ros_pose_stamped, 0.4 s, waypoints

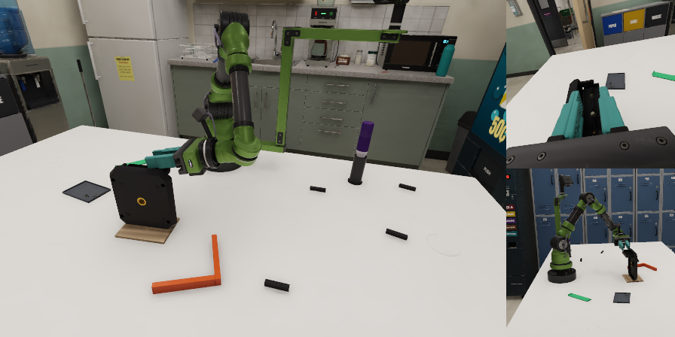R 376 -14 182, 11 -97 -20, -99 -11 -1, 26. Camera 877 353 468, -86 -22 -47, -26 96 3
pose: {position: {x: 0.3759, y: -0.0140, z: 0.1822}, orientation: {x: 0.577, y: -0.519, z: 0.473, w: 0.417}}
gripper: {position: 0.0258}

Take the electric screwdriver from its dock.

pose: {position: {x: 0.3580, y: 0.0672, z: 0.2100}, orientation: {x: 0.601, y: -0.644, z: 0.327, w: 0.341}}
